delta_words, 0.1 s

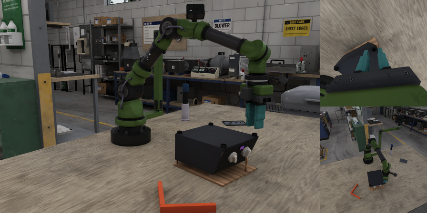R 295 226 848, 2 100 -2, 39 -2 -92, 26. Camera 378, 0 20 98, 100 0 0

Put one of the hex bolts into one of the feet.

R right 11 up 10 away 16 tipnear 2 ccw 7 tipright 4 close 2
